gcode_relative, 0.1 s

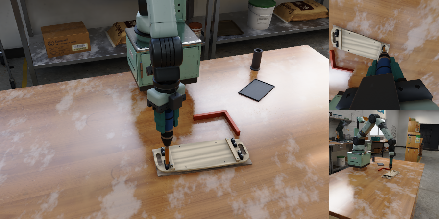R 480 -135 949, 2 1 -100, 38 -92 -1, 36. Camera 1178 -361 1541, -77 24 -59, 30 95 0

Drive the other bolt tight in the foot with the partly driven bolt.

G91 G1 X0.0 Y0.0 Z0.0 A-0.1 B0.0 C3.8 S26.8
